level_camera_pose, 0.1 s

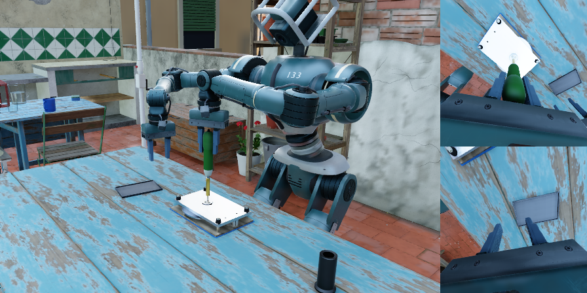R -213 444 1316, 0 100 0, -86 0 -51, 50. L -32 357 1130, -2 100 -2, -94 -1 34, 34. Base. Camera 567, 0 30 96, 100 -1 0
R447611579500600500414500449050 L492589533498600498406499534034 B500500500

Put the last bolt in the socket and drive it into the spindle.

L492591533499600498406500534000
